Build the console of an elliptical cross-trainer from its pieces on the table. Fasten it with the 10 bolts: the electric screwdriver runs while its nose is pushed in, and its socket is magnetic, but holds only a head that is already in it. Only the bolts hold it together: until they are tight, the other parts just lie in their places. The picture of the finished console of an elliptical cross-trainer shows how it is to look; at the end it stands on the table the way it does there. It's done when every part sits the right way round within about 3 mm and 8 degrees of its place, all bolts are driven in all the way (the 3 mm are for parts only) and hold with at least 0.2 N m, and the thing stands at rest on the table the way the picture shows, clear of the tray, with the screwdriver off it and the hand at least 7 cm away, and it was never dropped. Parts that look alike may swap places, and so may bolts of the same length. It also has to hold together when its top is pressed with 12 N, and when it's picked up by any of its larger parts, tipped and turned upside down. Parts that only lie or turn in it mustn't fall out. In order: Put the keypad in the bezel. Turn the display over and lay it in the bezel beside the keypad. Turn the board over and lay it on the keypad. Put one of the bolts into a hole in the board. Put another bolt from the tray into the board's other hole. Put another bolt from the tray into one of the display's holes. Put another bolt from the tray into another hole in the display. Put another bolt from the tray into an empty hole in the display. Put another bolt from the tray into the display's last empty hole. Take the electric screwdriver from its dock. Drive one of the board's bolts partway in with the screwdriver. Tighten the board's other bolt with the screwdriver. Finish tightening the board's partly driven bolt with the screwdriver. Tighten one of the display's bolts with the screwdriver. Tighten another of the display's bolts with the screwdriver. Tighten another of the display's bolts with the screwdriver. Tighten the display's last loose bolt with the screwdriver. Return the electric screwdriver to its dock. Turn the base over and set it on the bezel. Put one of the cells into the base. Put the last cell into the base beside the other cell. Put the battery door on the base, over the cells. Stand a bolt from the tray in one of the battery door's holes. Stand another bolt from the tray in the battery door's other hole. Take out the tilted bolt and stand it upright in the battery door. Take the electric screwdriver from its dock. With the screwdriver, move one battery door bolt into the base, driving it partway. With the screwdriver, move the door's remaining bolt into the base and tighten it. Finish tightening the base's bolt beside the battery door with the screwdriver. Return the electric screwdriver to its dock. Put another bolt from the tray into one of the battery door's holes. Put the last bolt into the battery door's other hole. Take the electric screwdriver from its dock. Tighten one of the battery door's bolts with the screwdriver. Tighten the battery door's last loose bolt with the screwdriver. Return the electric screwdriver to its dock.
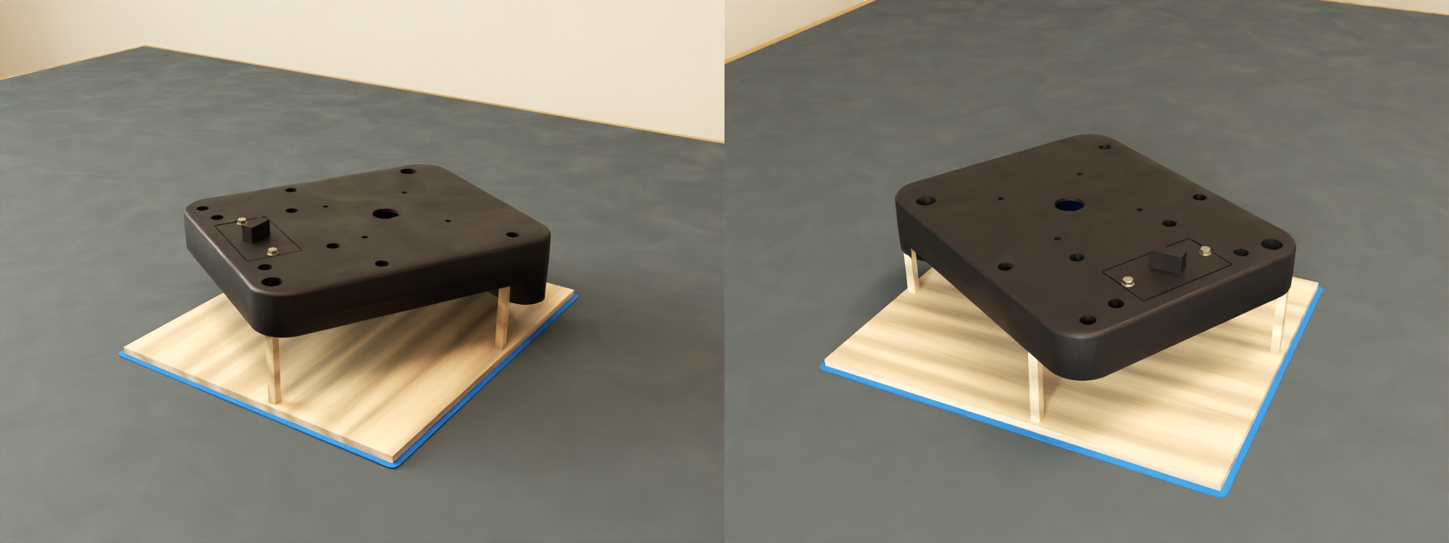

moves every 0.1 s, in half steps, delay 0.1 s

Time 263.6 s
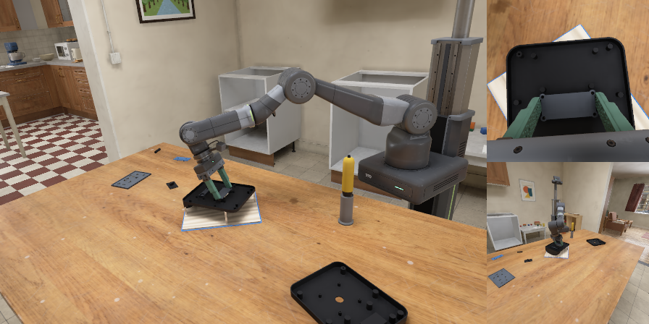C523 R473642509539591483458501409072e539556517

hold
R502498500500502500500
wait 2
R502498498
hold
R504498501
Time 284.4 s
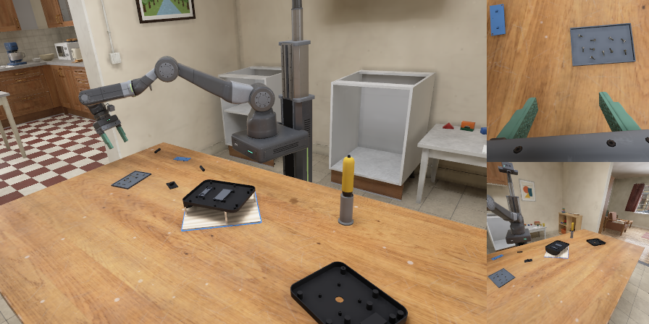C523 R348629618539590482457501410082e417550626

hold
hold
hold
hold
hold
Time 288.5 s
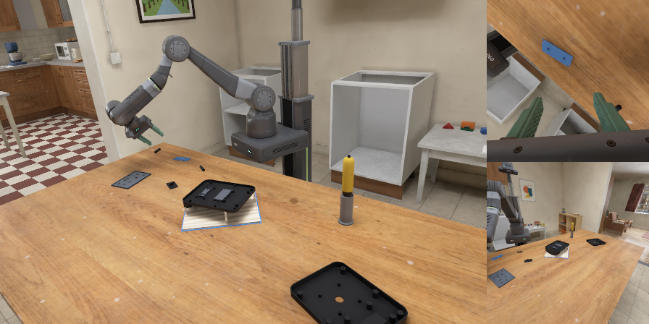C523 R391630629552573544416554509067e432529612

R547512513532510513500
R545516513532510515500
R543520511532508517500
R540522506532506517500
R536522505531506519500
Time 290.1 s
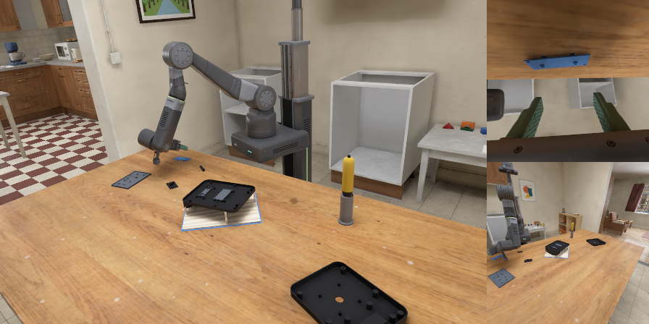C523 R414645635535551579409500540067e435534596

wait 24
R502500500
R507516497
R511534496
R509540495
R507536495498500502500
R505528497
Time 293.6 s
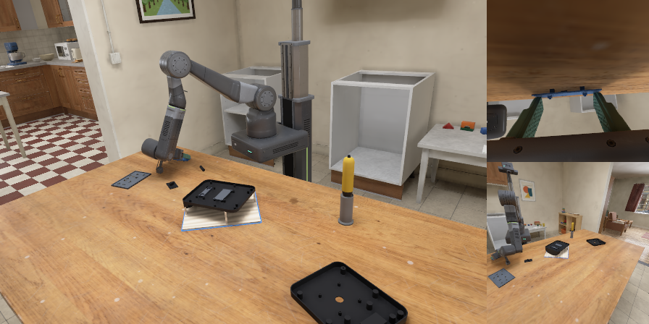C523 R416656633535552578409500540067e432542593

R502500500
hold
hold
R502500500500500500496
hold
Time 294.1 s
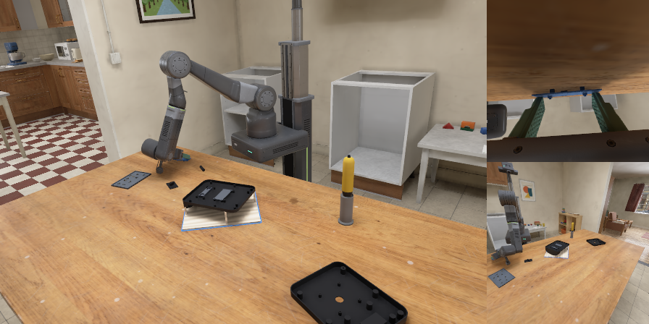C523 R415656633535552578409500540063e432542593

R502500500498500502496
hold
R500500502500500500496
hold
R502500500500500500496
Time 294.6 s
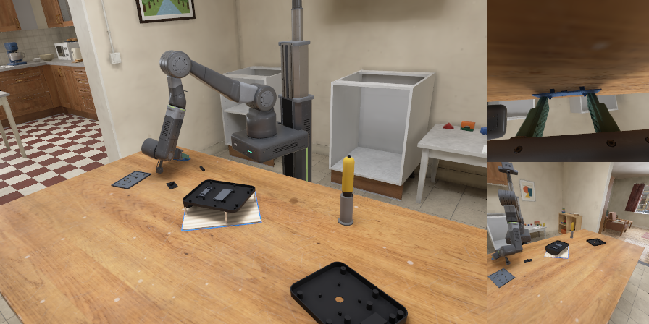C523 R415656633535552578409500540051e432542593

hold
hold
R502500500500500502506
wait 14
R502498502498500500500
R500494502493500503500
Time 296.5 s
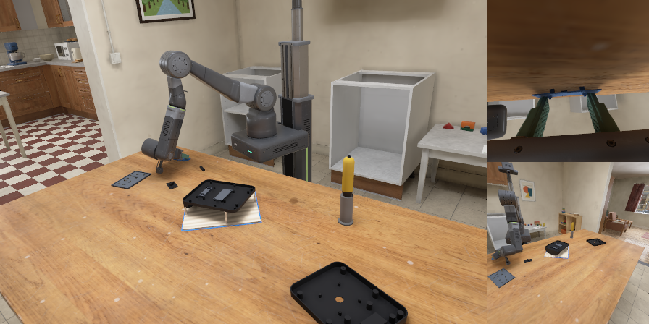C523 R415656633535552578409500540050e432542593

R500486500487500506500
R499480496476500509500
R495478493470500514500
R495480493467500515500
R497486493465500515500
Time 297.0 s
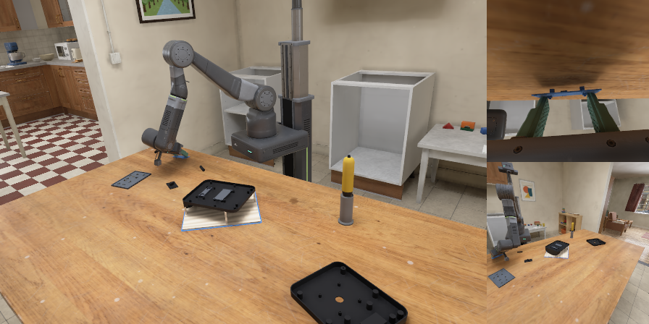C523 R415652632530566568408500540050e437531598

R497492493465500515500
R499496496465500515500
R499498494465500515500
R497498491465500515500
R497498491463500515500
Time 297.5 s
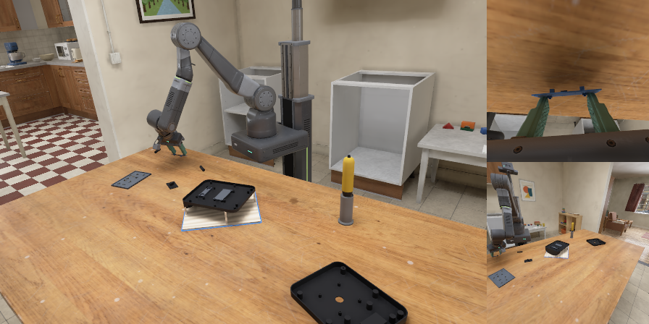C523 R413650631519589542408500540050e444517609

R497500491463500515500
R497500491465500515500
R497500491465500515500
R497500491465500515500
R497498491465500515500
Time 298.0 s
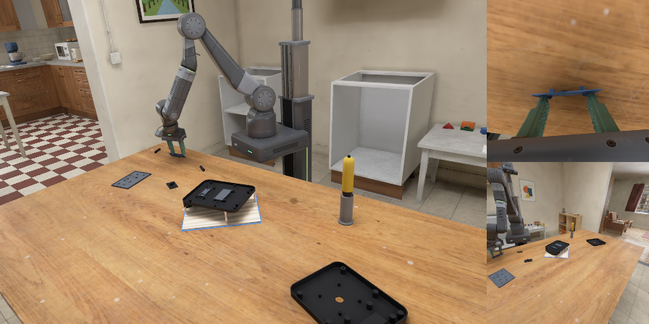C523 R412650628505599510408501540050e449509619

R499498492465500515500
R497500491465500515500
R495502491466500513500
R495502491466500513500
R497502491465500515500
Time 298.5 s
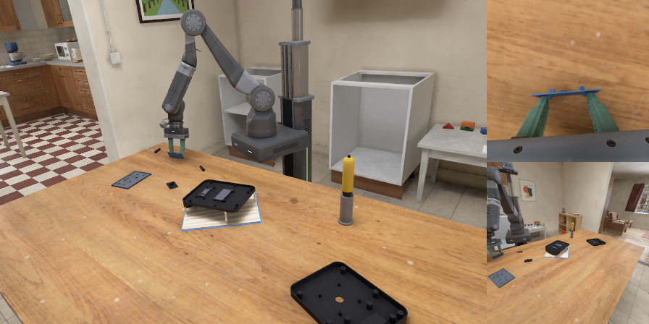C523 R411651626491597477408501540050e449507630

R498502490463500515500
R496502487463498515500
R496506487463498515500
R496512487463500515500
R496518489465500515500
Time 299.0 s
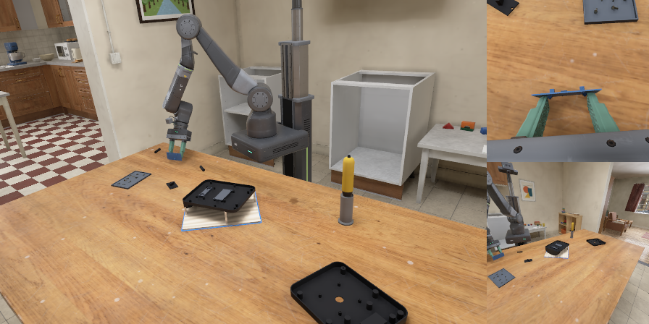C523 R409652623478582448408501540050e442512646

R496518489470498514500
R497514491474498510500
R501512494485500506500
R503510496493500503500
R505506497
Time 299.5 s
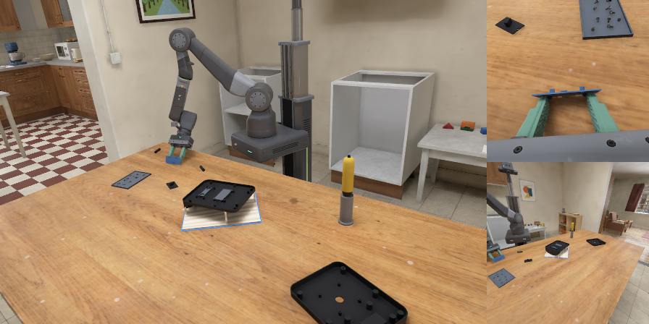C523 R407657621470565430408501540050e431524658

hold
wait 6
R502500498500500500514
R504500499500500500505
hold
hold
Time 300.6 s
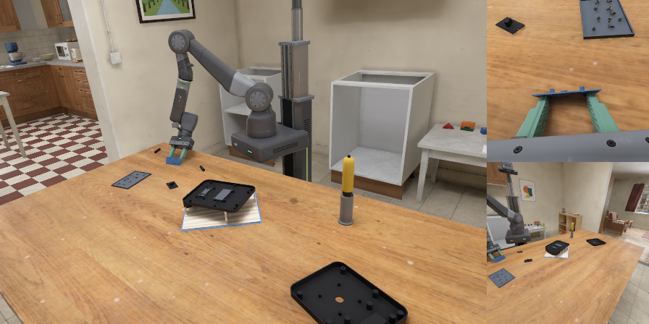C523 R407658621470564429408500540051e431526659

hold
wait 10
R502500500
R505502505
R507502509
R508500511
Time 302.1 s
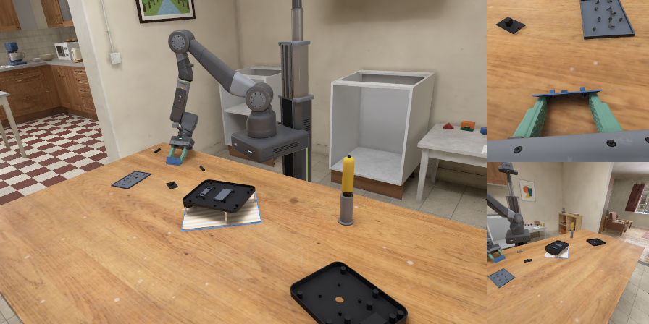C523 R408658621470563429408500540055e430526660

R510500514
R508502513
R506502513
R506500513
R508500513
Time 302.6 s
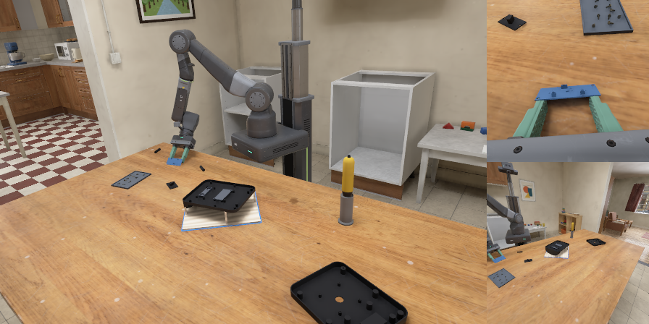C523 R409658624470563429408500539055e431526662

R508500513
R508500513
R506500513
R505500509
R503500505
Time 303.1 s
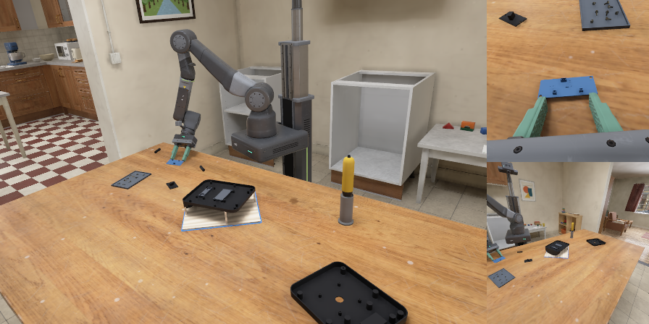C523 R410658628470563429408500539055e432526665

hold
hold
hold
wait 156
R502498500
R502490500
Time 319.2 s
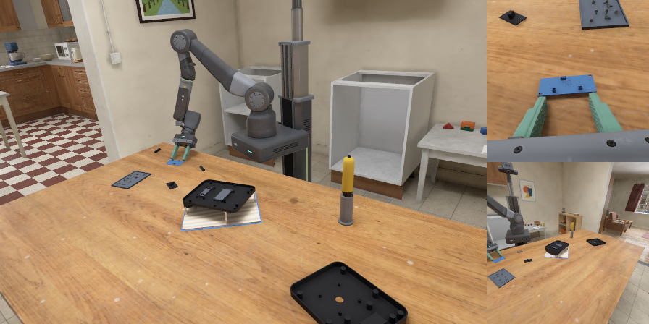C523 R410658628470563429408500539055e432526666

R500482500500500498500
R500478498499496496500
R501478496500492490540
R499474494501488480500
R495470491502484472500
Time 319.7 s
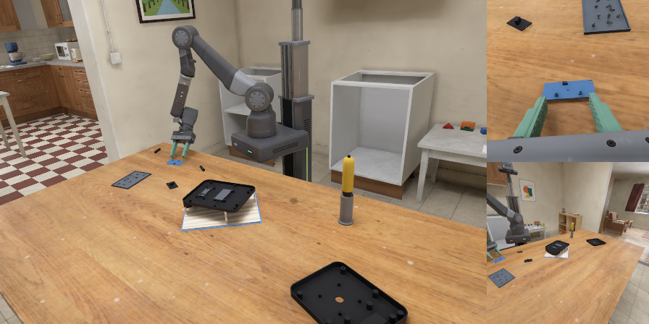C523 R410653628477565428407507536055e435522663

R493474491505480468500
R489482490509480469500
R486488486513482470500
R485490479516484472500
R482490475518486472500
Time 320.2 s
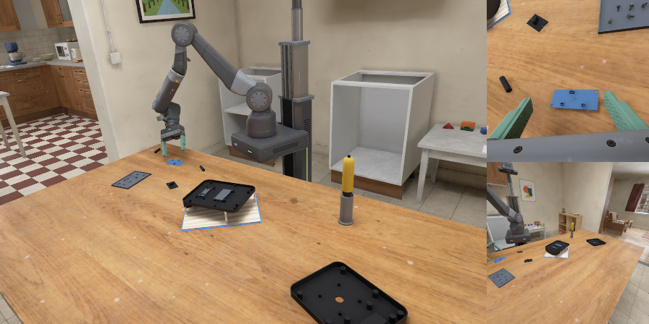C523 R407647625510572432408532521095e436518651

R476492470520486473500
R473496467524486475500
R473498467528488478500
R478498472529488482500
R485498479531488484500
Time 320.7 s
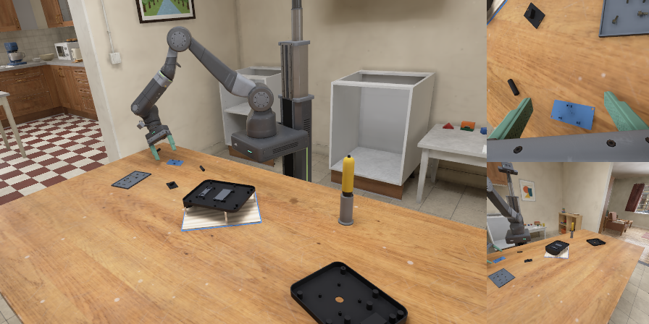C523 R400646617536580452415549519095e433521636

R490500484534490487500
R492500489536492491500
R495500495535492495500
R500500500535492497500
R506500503536494500500
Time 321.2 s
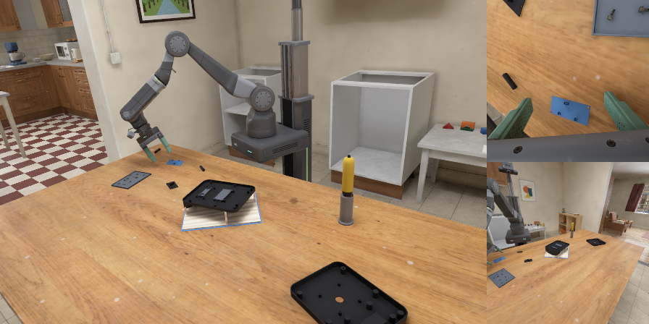C523 R397646614547587484418550528095e431525623

R509500507536494503500
R512502512535494507500
R516502517537494512500
R517502521534494513500
R519502523532496515500
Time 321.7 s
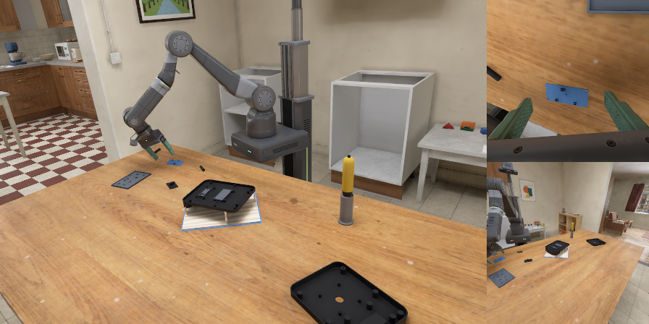C523 R400647617542589517414533538095e435525613

R520504525531496519500
R521504523529496521500
R519502521523496520500
R514502516518496517500
R510500512510498512500
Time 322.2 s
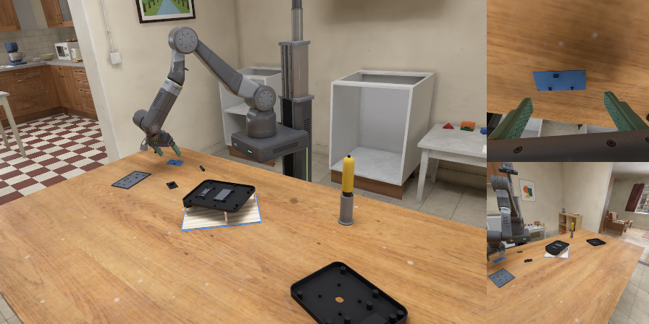C523 R404648623525587542409507541095e441521606

R507500507507500507500
hold
hold
hold
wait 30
R506508501
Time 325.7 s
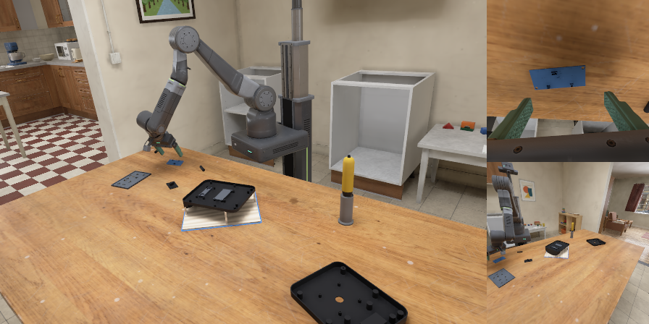C523 R405648624521586546409501541095e442521605

R512524498
R513534494
R513532492
R509526495
R504518499
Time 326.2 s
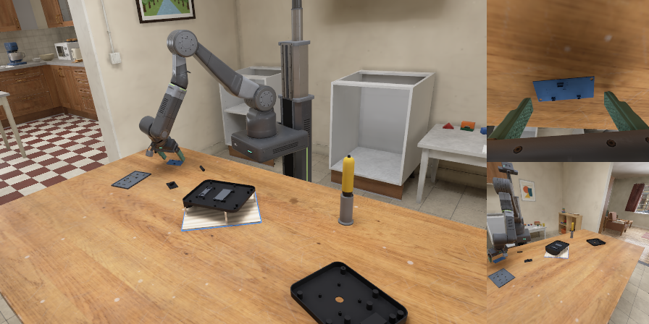C523 R408655623521586546409501541095e440525602

R500510500
R500504500
hold
R502498500500500500496
hold
hold
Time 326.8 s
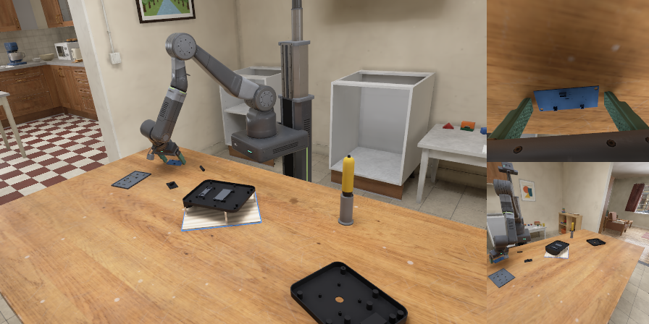C523 R408658623521586546409501541095e439527601

hold
R502498502500500500496
hold
R502500500500500500496
hold
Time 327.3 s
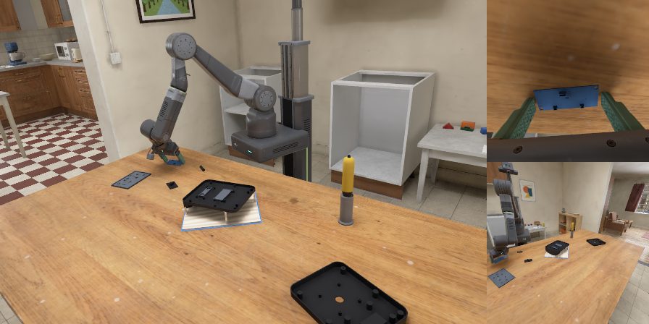C523 R408658623522586546409501541087e439527601

R500498500500500500496
hold
R502498500500500502496
hold
hold
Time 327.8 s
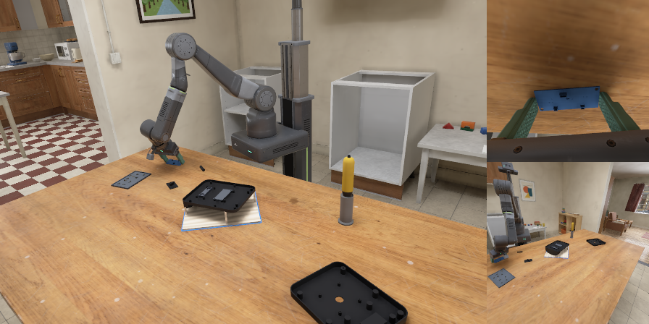C523 R408658623521586546409501541081e439526601

hold
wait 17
R502490502
R502482502500498500500
R502478500498496500500
R505474493498490500500
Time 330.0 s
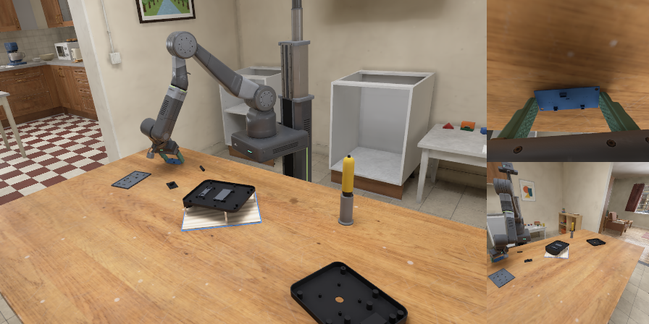C523 R408656623521586546408501540081e440525602

R512460474496482499500
R521450453494474499500
R527448441492470499500
R530454434492470497500
R536462425492468497500
